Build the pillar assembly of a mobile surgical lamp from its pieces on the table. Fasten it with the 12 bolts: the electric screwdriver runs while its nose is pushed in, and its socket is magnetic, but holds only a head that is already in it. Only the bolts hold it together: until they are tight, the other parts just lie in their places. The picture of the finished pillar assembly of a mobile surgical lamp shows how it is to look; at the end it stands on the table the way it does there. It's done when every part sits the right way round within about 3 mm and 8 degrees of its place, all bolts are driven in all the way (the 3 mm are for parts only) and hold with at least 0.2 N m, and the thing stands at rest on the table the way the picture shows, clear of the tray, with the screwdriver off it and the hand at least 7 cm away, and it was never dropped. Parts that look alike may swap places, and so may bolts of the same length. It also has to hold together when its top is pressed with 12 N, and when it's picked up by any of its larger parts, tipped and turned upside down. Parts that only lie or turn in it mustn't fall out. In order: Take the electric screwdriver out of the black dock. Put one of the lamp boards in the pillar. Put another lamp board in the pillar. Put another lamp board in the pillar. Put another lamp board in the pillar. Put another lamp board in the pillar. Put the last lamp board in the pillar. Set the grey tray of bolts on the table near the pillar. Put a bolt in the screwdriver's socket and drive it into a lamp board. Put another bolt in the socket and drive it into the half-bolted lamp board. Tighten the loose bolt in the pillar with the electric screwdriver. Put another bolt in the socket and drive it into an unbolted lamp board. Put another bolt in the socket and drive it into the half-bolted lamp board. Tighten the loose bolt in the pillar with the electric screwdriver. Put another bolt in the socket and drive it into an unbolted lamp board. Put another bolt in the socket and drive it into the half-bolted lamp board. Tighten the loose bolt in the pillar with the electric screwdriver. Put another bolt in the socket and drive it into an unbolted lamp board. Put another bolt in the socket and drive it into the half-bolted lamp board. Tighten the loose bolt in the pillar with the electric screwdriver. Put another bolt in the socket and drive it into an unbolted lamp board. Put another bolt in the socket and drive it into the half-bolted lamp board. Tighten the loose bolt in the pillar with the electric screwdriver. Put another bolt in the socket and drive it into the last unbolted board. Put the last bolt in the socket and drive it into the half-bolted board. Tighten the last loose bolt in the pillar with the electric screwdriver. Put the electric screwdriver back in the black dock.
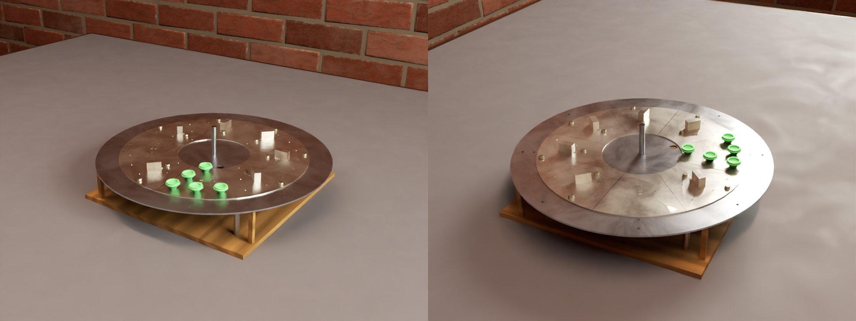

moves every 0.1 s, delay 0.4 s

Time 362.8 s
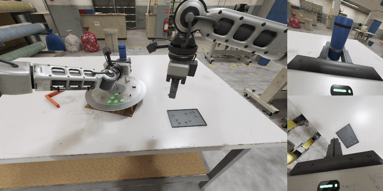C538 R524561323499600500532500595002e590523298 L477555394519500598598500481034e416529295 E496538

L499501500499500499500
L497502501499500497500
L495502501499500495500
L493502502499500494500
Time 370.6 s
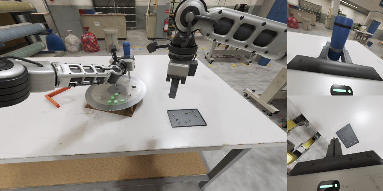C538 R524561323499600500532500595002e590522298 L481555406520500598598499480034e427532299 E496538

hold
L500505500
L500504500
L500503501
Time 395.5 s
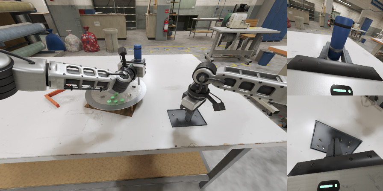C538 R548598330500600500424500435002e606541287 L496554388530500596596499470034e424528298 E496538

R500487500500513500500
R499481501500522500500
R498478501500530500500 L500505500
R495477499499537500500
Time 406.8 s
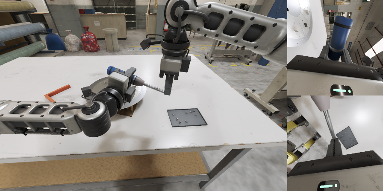C538 R520559324500600500531500595002e586521300 L490550342531500595523403493033e401548286 E496538

hold
hold
hold
hold
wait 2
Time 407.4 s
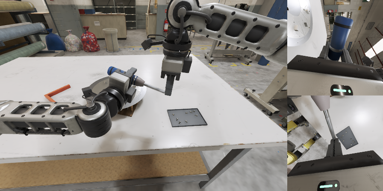C538 R520559324499600500531500595002e586521300 L491551342531500595523403493033e402548286 E496538

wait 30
R500500500500500500516
hold
hold
hold
hold
hold
hold
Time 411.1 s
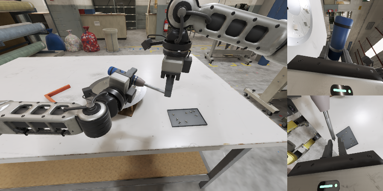C538 R520559324499600500531500595018e586521300 L491551342531501595523403493033e402548286 E496538

hold
R501500499500501500500 L499499501
R504502498 L497498502500500501500
R508505498500502500492 L494497505501500503500
R513510498500505500500 L493495510502499508500
R517517499500509500500 L493495517503499514500
R521524501500514500500 L495493523505499521500e501477503
R523529501500518500500 L495492528507498526500
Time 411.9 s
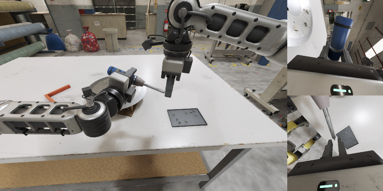C538 R521560324499600500532500595018e588522299 L490550343531501595524403493033e400547286 E496538

R525533501500520500500 L496492530508498529500
R526535500500520500500 L496494531508498531500
R525534500500520500500 L497491532508498531500e512472507
R523533500500520500500 L497490531508497531500
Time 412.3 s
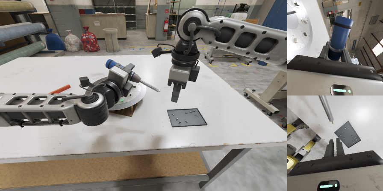C538 R529569324500600500547500588010e596527295 L487549351530502596547413487033e401540287 E496538

R520530500499518499500 L496490532508497531500
R517524501500515499500 L496490532508498530500
R513518501500511500500 L497495529507498527500
R509512501500506500500e505501495 L498502524506498523500
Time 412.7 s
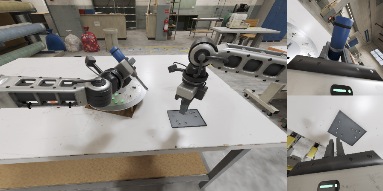C538 R540583324500600500571500571010e604534289 L486545365526503597581444480033e405528290 E496538

R503505501500503500500 L499509517505499517500
L499515511503500511500
R500500499 L499518505501500506500
L500516502
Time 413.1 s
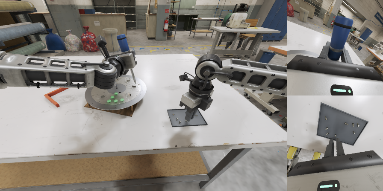C538 R546592324500600500583500555010e608536286 L484542378521501598597485479033e412521292 E496538

L500511500
L500506499
hold
hold
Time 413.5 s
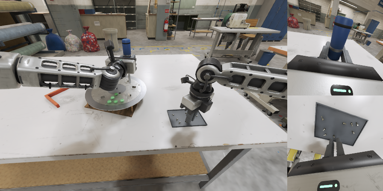C538 R547593324500600500584500554010e608537286 L484549382521501598598500479033e414524294 E496538

hold
hold
hold
hold
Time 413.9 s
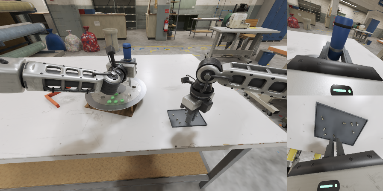C538 R547593324500600500584500554010e608537286 L484552382521501598598500479033e414526294 E496538

hold
hold
hold
hold
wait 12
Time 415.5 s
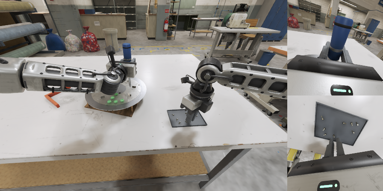C538 R547593324500600500584500554010e608537286 L484552382521501598598500479033e414526294 E496538

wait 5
R500501500498500499500 L500500500
R500502500495500497500 L500501500
R500503499492501495500 L501502501
R500503499490502493500 L500502500
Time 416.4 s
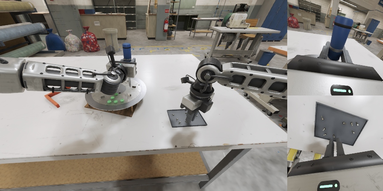C538 R547593324500600500584500554010e608537286 L484552382521501598598500479033e414526294 E496538

R500504499488502492500 L500502500
R499505499488502492500 L499502500
R499506499490502494500 L499501499
R500505499492501495500
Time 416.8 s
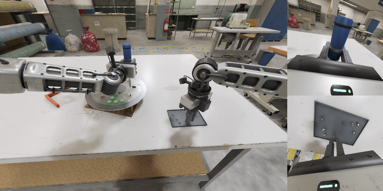C538 R547594324505599491585500553010e603537290 L484552382521501598598500479033e415526294 E496538

R500505500495500497500 L500501498
R500504500 L501501498
R500503500 L502501499
L502501501
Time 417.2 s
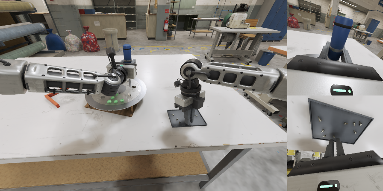C538 R547597324514596475586500551010e596538295 L484553382521501598598500479033e414527294 E496538

R500501500 L501501502e503498501
hold
L499499501
hold
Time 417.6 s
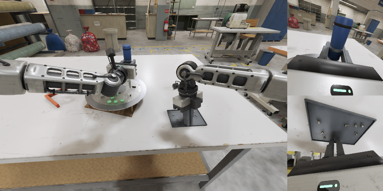C538 R546598324516595472586500551010e595539296 L484553382521501598598500479033e415527295 E496538

L499501501
hold
L499500500
L499500499
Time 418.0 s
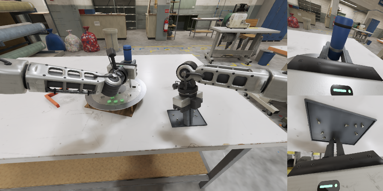C538 R546598324516595472586500551010e595539296 L484554382521501598598500479033e415526295 E496538

hold
L500500499
hold
L501500500
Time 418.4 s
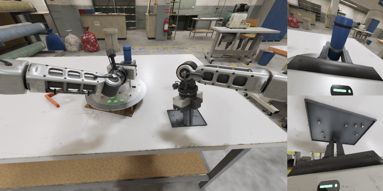C538 R546598324516595472586500551010e595539296 L484554382521501598598500479033e415527295 E496538

hold
L501500501
L500500501
hold
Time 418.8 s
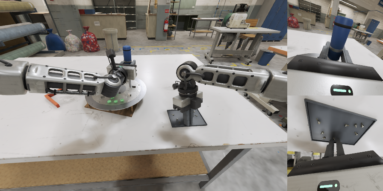C538 R546598324516595472586500551010e595539296 L484554382521500598598500479033e415527295 E496538

hold
hold
hold
hold
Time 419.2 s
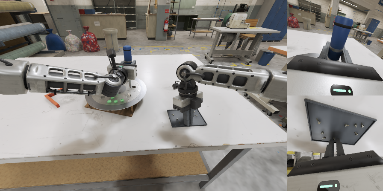C538 R546598324516595472586500551010e595539296 L484554382521501598598500479033e415526295 E496538

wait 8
R500501500500501500491
L500500500
R501501500500500499500 L500501500
L500503500
L500505500
L500506500
L500506500
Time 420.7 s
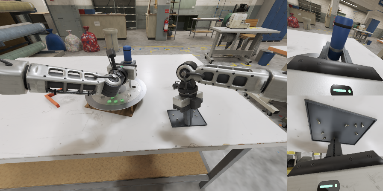C538 R546598324516595472587500550002e595539296 L484554382521501598598500479033e415527295 E496538

R500500500
R500498501
R500492501500498500500
R499485501500495500500 L500505500
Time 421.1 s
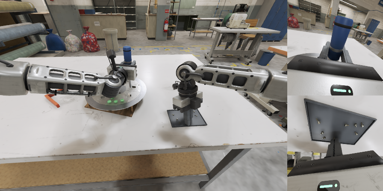C538 R546598324517595472586500550002e595539296 L484555382521500598598500479033e415527295 E496538

R497477500500491500500e497485502
R494471500500487500500e494475503
R488467500500484500500e489466505 Le501503500
R483466501500482500500e483464506 L500506499
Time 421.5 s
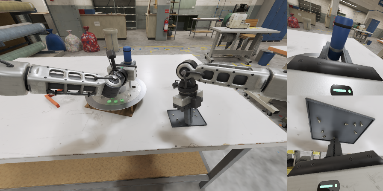C538 R546595324518595472585500553002e595537296 L484555382521500598598500479033e415527295 E496538

R478466500499481500500e478465504
R475465499500480500500e475463503 Le501500500
R473469499500480500500e474464502 L500504500
R474471500500481501500e474469501 L500503500
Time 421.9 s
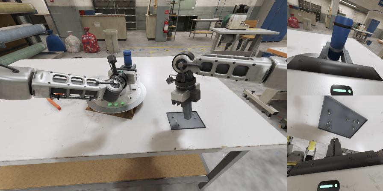C538 R542583324523595477571500571002e590526298 L484557382521500598598500479033e415529295 E496538

R477474500500483501500e477472498 L500502501
R481477500500486500500 L500500501
R486483500500490500500 L501499500
R490490500500493500500 L501500500
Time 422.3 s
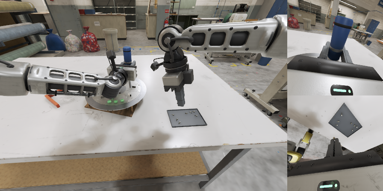C538 R531568323528595485547500588002e580510299 L484555382521500598598500479033e415527295 E496538

R495494500
R498498500500499500500
hold
hold
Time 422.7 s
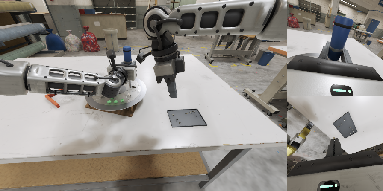C538 R524560323530595490532500595002e573504299 L484555382521501598598500479033e415527295 E496538

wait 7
L500502500
L500503500
L500505500
L500507500
hold
L500506500
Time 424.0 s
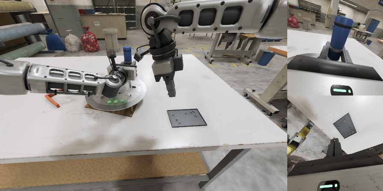C538 R524560323530595490531500595002e573504299 L484555382521501598598500479033e415527295 E496538

L500506500
hold
L500506500
hold
